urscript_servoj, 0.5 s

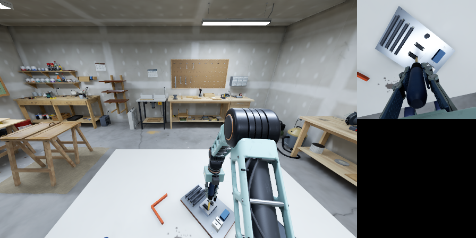R joints 6 34 0 109 0 37 -7, 496 -53 189, 0 0 -100, 0 -100 0, 29. Torso joints 436. Base. Camera 13 135 851, 93 0 -37, 0 -100 0
servoj([0.1090, 0.6005, -0.0050, 1.9004, 0.0038, 0.6399, -0.1166])
rq_move(201)
set_torso([0.436])
set_base([0.000, 0.000, 0.0000])

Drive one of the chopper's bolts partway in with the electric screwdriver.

servoj([0.1089, 0.6156, -0.0049, 1.8972, 0.0042, 0.6290, -0.1160])
rq_move(227)
